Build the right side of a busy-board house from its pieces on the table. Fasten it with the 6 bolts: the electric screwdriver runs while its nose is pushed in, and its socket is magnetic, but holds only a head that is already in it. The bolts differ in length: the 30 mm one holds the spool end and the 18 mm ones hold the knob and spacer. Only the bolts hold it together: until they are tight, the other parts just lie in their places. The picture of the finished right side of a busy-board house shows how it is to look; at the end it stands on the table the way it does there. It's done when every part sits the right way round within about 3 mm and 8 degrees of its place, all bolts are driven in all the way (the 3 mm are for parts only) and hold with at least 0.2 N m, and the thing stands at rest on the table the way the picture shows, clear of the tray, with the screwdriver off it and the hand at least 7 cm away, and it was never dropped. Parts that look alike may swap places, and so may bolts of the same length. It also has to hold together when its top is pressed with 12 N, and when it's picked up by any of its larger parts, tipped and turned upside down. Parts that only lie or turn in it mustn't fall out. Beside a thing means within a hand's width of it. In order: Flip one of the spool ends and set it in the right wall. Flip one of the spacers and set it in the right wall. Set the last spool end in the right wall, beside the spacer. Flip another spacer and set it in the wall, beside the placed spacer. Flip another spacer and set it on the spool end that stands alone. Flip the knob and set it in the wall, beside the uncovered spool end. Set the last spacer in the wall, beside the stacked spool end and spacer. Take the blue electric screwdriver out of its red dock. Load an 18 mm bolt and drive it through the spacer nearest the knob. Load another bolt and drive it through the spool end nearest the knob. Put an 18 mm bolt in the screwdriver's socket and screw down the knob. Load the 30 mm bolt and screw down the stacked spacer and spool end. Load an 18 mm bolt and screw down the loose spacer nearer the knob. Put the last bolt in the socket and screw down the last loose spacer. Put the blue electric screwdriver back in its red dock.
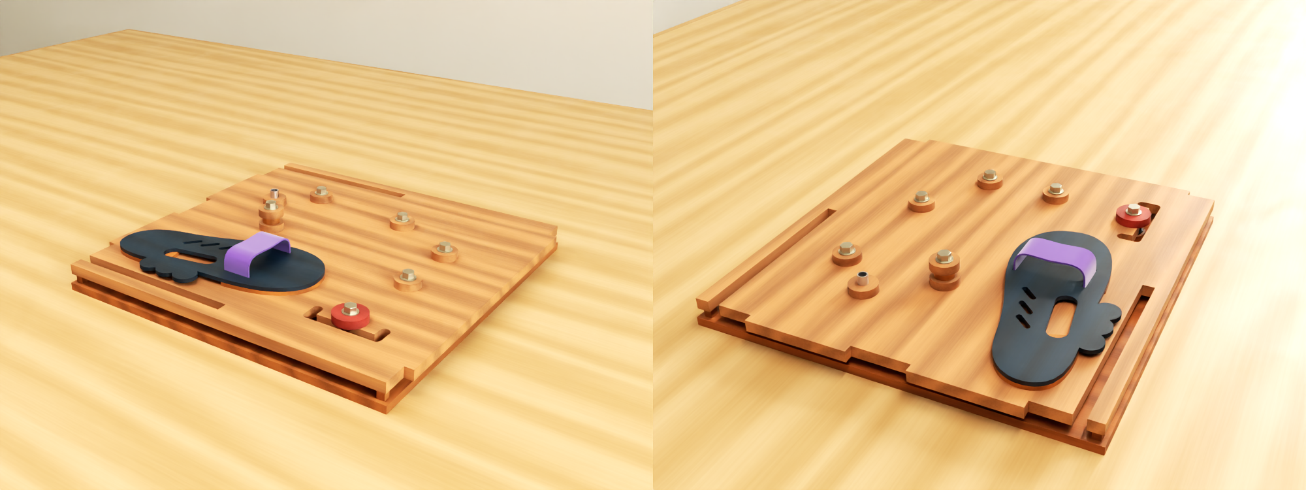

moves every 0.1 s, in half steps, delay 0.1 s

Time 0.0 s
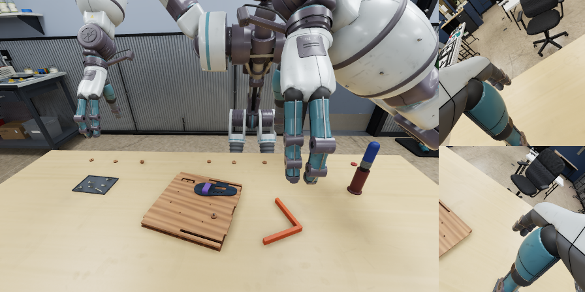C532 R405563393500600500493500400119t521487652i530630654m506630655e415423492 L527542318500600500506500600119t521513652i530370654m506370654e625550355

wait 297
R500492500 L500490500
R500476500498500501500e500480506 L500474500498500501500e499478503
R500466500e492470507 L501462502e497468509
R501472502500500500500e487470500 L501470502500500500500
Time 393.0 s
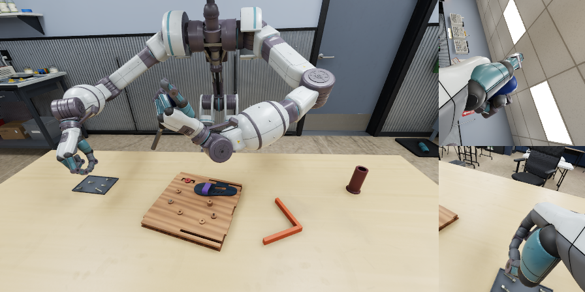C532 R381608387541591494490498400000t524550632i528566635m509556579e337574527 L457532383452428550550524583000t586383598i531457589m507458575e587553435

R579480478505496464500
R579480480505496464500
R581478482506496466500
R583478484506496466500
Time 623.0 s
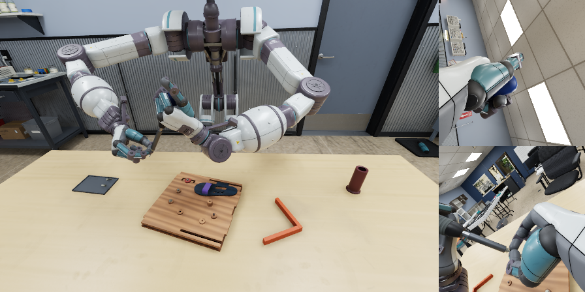C532 R444582374592531476476497403000t523549633i528567636m509556579e331528492 L457531382453427550549526584000t586383598i531458588m507458572e586561438

hold
hold
hold
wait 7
Rt505514493
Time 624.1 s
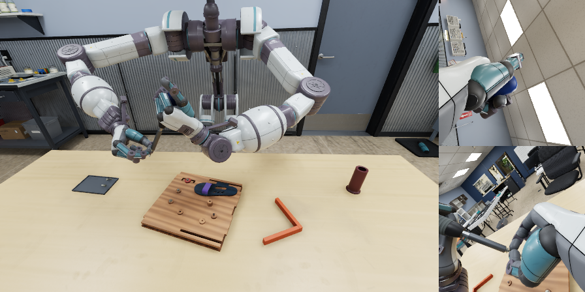C532 R444582374592531476476497403000t523549633i528567636m509556579e331528492 L457531382453427550549526584000t586383598i531458588m507458572e586561438

hold
hold
hold
hold
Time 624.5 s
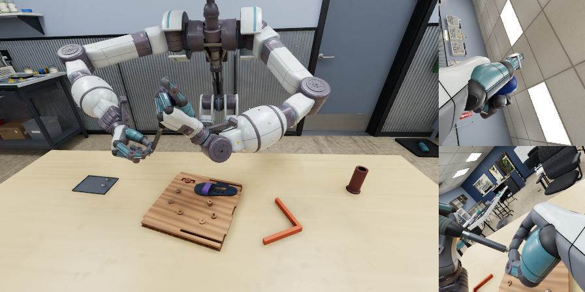C532 R444582374592531476476497403000t524549634i528566636m509556579e331528492 L457531382453428550549526584000t586383598i531458588m507458572e586561438

hold
Rt503514493
hold
hold
hold
hold
hold
Ri504484488
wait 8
Rt503514494
hold
hold
hold
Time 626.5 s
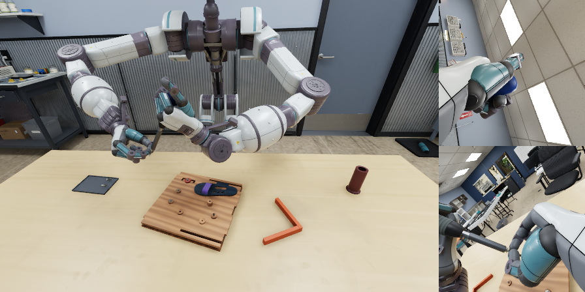C532 R444582374592531476476497403000t524549634i528566636m509556579e331528492 L457531382453428550549526584000t586383598i531458588m507458572e586561438

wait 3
R502498500
R504496500
R506494500
R508492497
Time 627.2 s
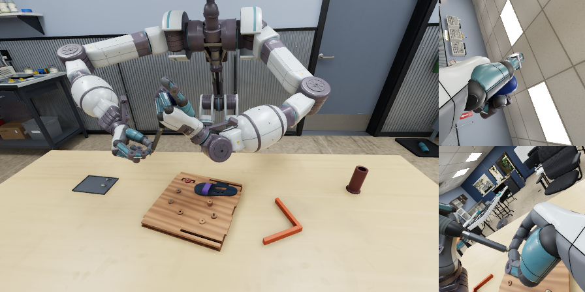C532 R444582374592531476476497403000t524549634i528566636m509556579e331528492 L457530382452428550548526584000t586383598i531458588m507458572e586561438

R508492497
R508492497
R508490497
R508490497
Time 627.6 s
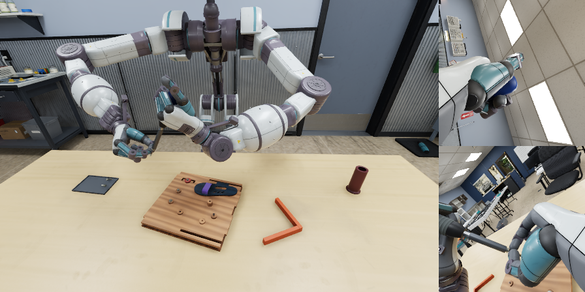C532 R445581374592531476476497403000t524549634i528566636m509556579e331527491 L458530382452428550548526584000t586383598i531458588m507458572e586560438

hold
hold
Rt503511495i503486489
Rt503509496i503488490m500499501
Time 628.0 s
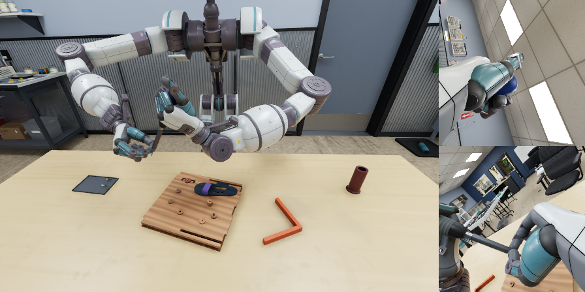C532 R446580373592531476476497403000t524549634i528566636m509556579e331526490 L458530382452429550548526584000t586383598i531458588m507458572e586560438

R500496500t502506497i502490493m500499502
Rt501505498i501493495m500499503
R502498500t501503498i501496497m500499504
Rm500499505
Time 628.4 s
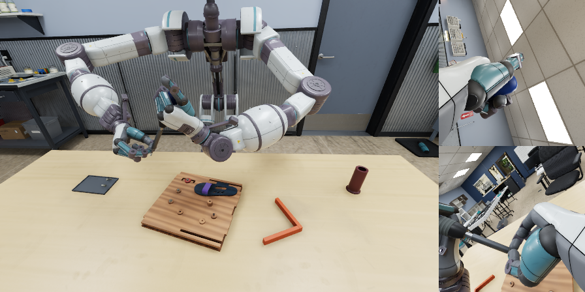C532 R446580374592531476476497403000t524549634i528567636m509555582e331526491 L457530382452428550548526583000t586383598i531458588m507458572e586560438

Rm500500505
hold
Rt500503499
Rm500500501
hold
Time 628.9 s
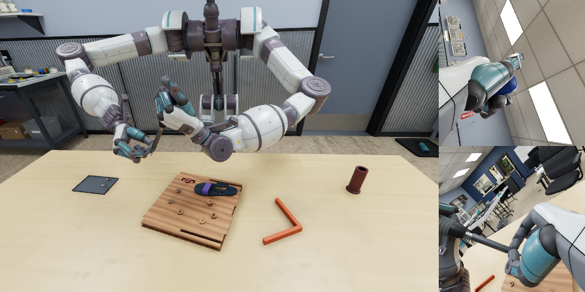C532 R446581374592531476476497403000t524549633i528567635m509554587e331526491 L457530382452428550548526583000t586383598i531458588m507458572e586560438

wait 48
R498498500
R496500502i501495497
R496502502
R496504502t500502499i501497498
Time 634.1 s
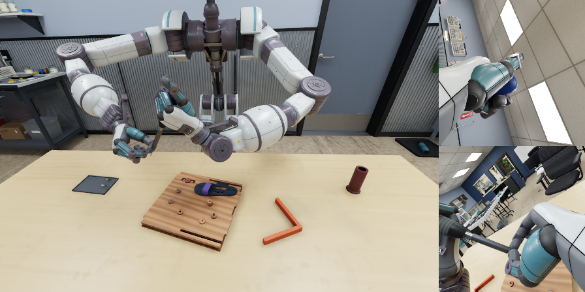C532 R445581374592531476476497403000t524549633i528567635m509554587e331527491 L457531382452428550548526583000t586383598i531458588m507458572e586561438

R498502500t500501500i500499500
Rt500499500i500501500
hold
Rt500499500i500501500
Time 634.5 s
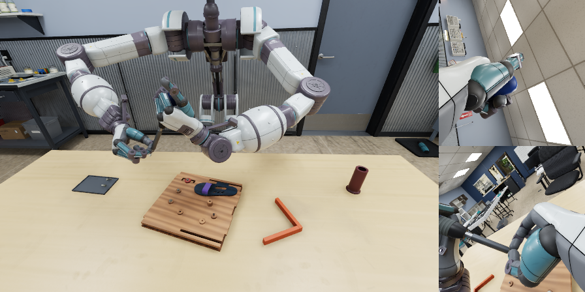C532 R445581374592531476476497403000t524548633i528568635m509555587e331527491 L457531382453428550548526583000t586383598i531458588m507458572e586561438

Rt500498500i500502500
Rt500496500i499504500
Rt500492500i499508500m500500502
Rt500491500i499509500m500500504
Rt500494500
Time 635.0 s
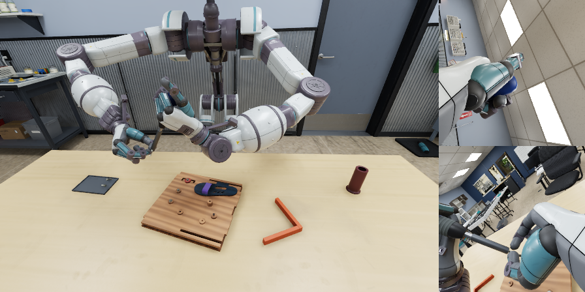C532 R445581374592531476476497403002t524542633i527574635m509554589e331527491 L457531382453427550549526584000t586383598i531458588m507458572e586561438

Rm499500503
hold
R496500502
R480500505m500500501
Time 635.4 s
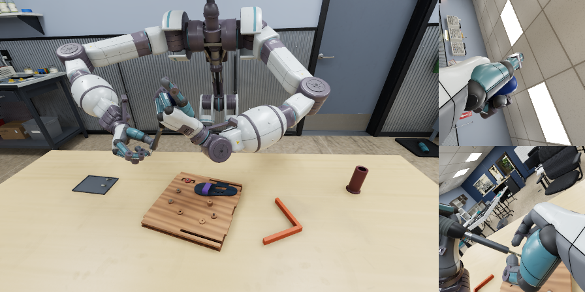C532 R445581374592531476476497403009t524537633i526579635m508554592e331527492 L457531382453427550549526584000t586383598i531458588m507458572e586561438

R463502509500502500500t500504500i500498500
R459504509506508494500t500502500i500499500
R466506506509516485500t500505498i500496498m500500498 L500500500
R488512501511522481500t501509496i501491496m500499496 L510510495502494496500
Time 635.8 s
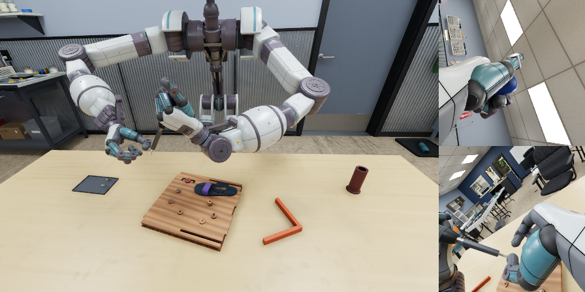C532 R437582375592527471470501405005t524540633i526577635m508554592e328528498 L457531382453427550549526583000t586383598i531458588m507458572e586561438

R506516496513524481500t501514494i502487494 L519524491503488492500
R516514493515526481500t501512495i502489495m500500496 L533538486505484488500
R516514493517528479500t501507498i501494498m500500496 L541548481505478484500
R514514495515528479500t499492504i498507505m500500503 L543554479507474481500
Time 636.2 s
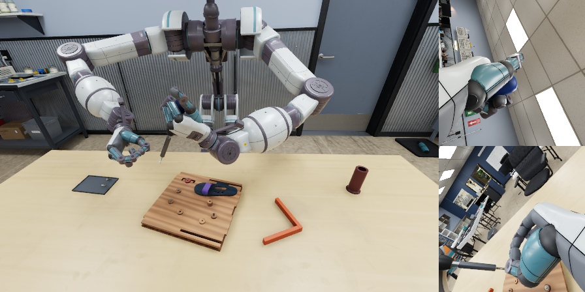C532 R438584373588517456454517413000t525551629i528567631m508554587e330527493 L463539379441430541540519590000t586383598i531458588m507458572e593563443

R514514495515526481500m500500503 L543556479509474481500e549508537
R514514493515526479500 L542556477509474479500
R513512491515528479500m500500503 L544556477507474479500
R514514493517528479500i500501500m500500503 L545558479509472479500
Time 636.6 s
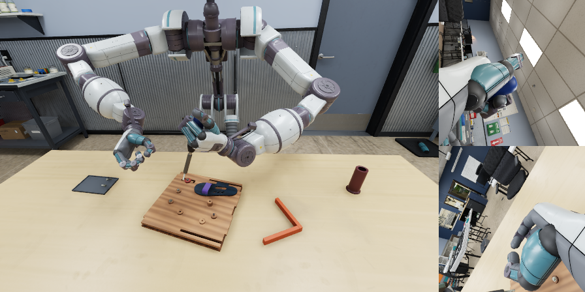C532 R440587371580509441442534426000t524543633i527574635m508554591e334529487 L472552373425438523524508597000t586383598i531458588m507458572e603566452

R516510495515526479500m500501502 L543554479509474481500
R516510495515526481500m500501501 L535552483507478483500
R514514495515528481500 L525552486503482486500
R514512493515528479500e527512464 L513544491501490492500
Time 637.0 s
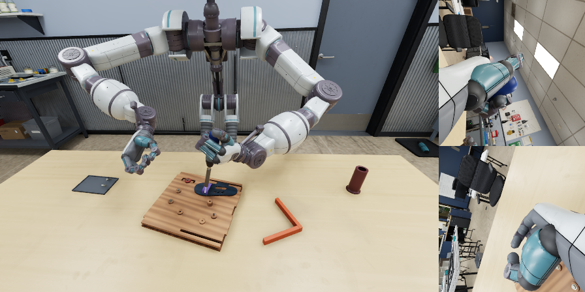C532 R442589369568505427435551444001t524542633i527574635m508554593e338532481 L479565368415447507507502600000t586383598i531458588m507458572e609571460

R516512493515526479500 L504534496
R516510493515526479500 L498520500
R514512495515528479500 L496510500
R514510493515528479500 L498500500
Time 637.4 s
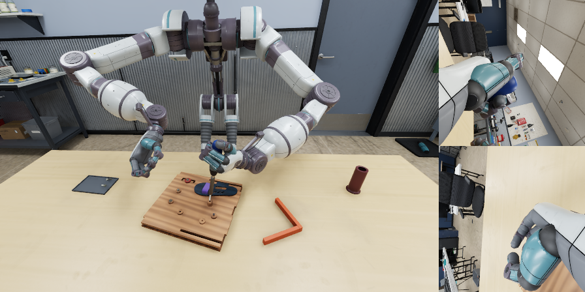C532 R444592367553504415436567463001t524542633i527574635m508554593e344535474 L479570368415448506506501600000t586383598i531458588m507458572e608572460

R516510493515526481500
R515510491515526481500 L502498500502500498500
R515510491515528479500
R515510491515528479500 L500498500
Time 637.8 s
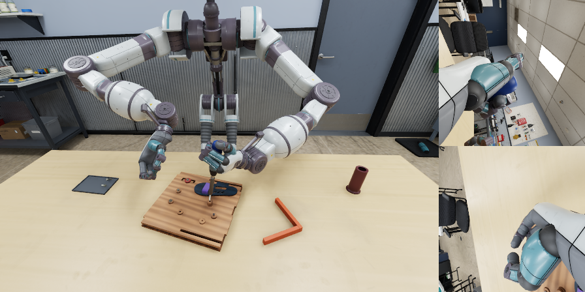C532 R447595365535507407442580484001t524542633i527574635m508554593e351539467 L480570367415448505506500600000t586383598i531458588m507458572e608572460

R515508491515526479500
R515508489515526479500
R513508489515526479500
R515508491515526481500
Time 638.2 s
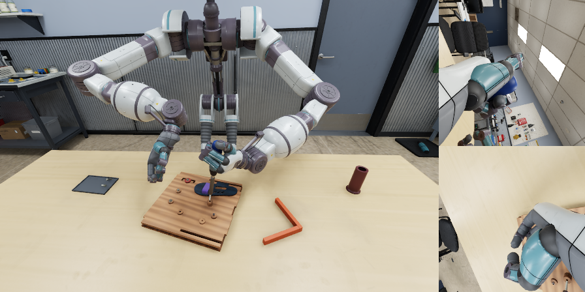C532 R449597363518513402454589503001t524542633i527574635m508554593e358543462 L480570368415448505506500600000t586383598i531458588m507458572e608572460

R515508491517528481500
R515508491517528479500
R515508489515526479500e530508476
R513508489515526479500 Le502496496
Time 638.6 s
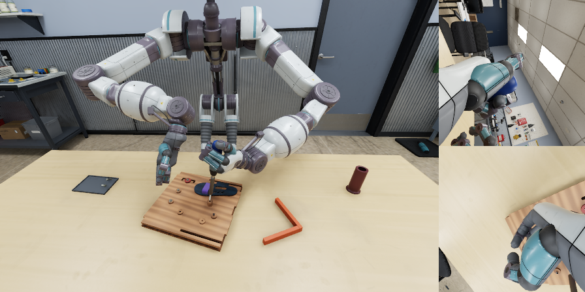C532 R452599361501523403471593521001t524542633i527574635m508554593e365546456 L480570367415448505506500600000t586383598i531458588m507458572e608572460

R513508489515526479500
R513506489515526479500
R511508489515526481500
R513508487515526481500
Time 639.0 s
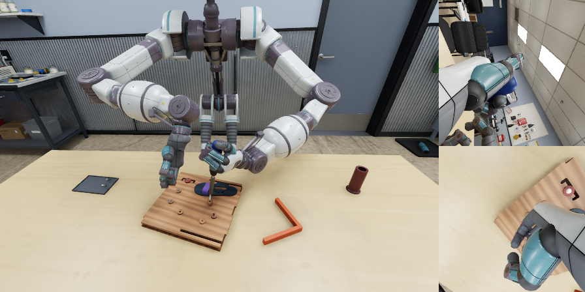C532 R454602359486534407492593535001t524542633i527574635m508554593e372549453 L480570367415448505506500600000t586383598i531458588m507458572e609572460

R511508487515526479500
R511508487515526479500
R511506489515526479500
R513508489515526479500
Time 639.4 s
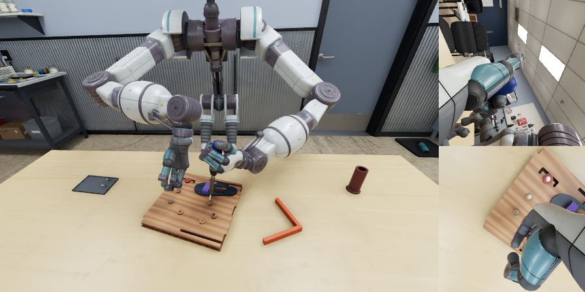C532 R456604356475547416514588545001t524542633i527574635m508554593e378552450 L480570367415448505506500600000t586383598i531458588m507458572e609572460

R511508487515526479500
R511508487515526479500
R511506487515526479500
R509508485515526479500
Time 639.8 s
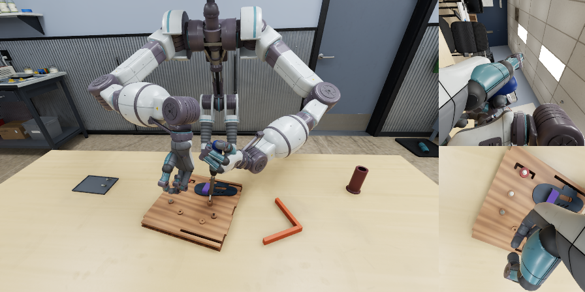C532 R458606354467561428537579549001t524542633i527574635m508554593e384554448 L480570367415448505506500600000t586383598i531458588m507458572e609572460

R509508485513526479500
R509508487513526479500
R511506487515526479500
R509506487515526479500
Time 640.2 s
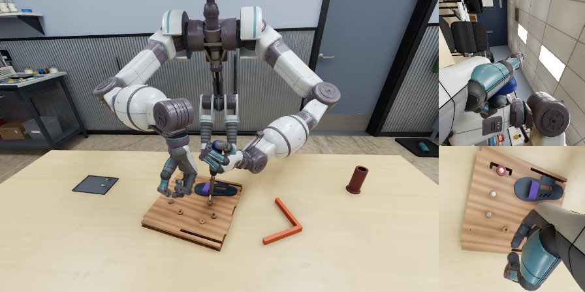C532 R460609352465573442559566547001t524542633i527574635m508554593e389557446 L480570368415448505506500600000t586383598i531458588m507458572e609572460

R509508487513524479500
R507510487513524481500
R505508488515526481500
R509508487515526479500
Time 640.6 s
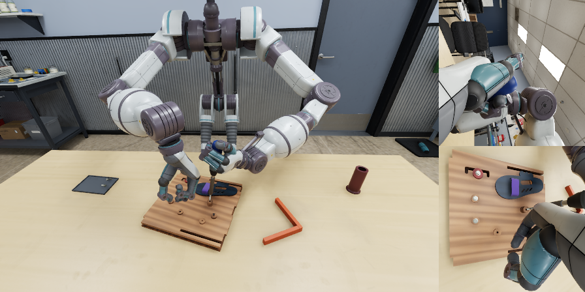C532 R462611350467584457576550540001t524542633i527574635m508554593e394559445 L480570368415448505506500600000t586383598i531458588m507458572e609572460

R509510485513526479500
R507510485513526479500
R507508485515526479500
R507510485515526479500
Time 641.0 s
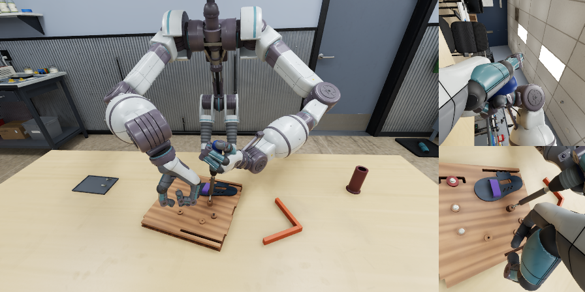C532 R464614347474593473590533528001t524542633i527574635m508554593e399561444 L480570368415448505506500600000t586383598i531458588m507458572e609572460

R507512487513526479500
R507512487513526479500
R505510488513526479500
R505510488513526479500
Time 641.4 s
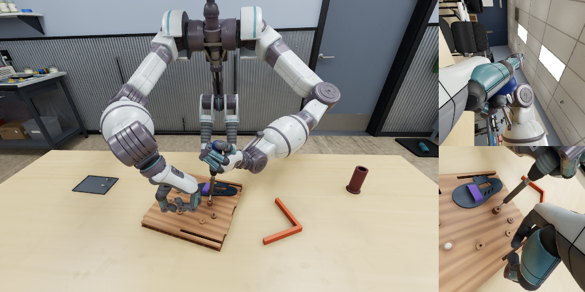C532 R466616345486598488598516512001t524542633i527574635m508554593e402564444 L480570367415448505506500600000t586383598i531458588m507458572e609572460

R505512488513526481500
R505516488513524481500
R505522490511520483500e506510504
R502532496
